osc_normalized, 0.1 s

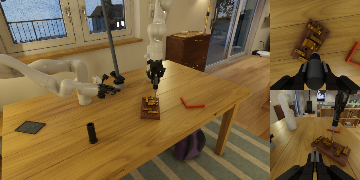R 333 -190 180, -1 94 -33, 100 1 1, 2. L 444 38 220, 1 0 -100, 15 99 0, 31. Camera 1186 -617 687, -73 49 -48, 57 82 -3

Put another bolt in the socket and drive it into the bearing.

[0.000, 0.000, 0.000, 0.000, 0.000, 0.000, 1.00, 0.000, 0.000, 0.020, 0.000, 0.000, 0.000, 1.00]
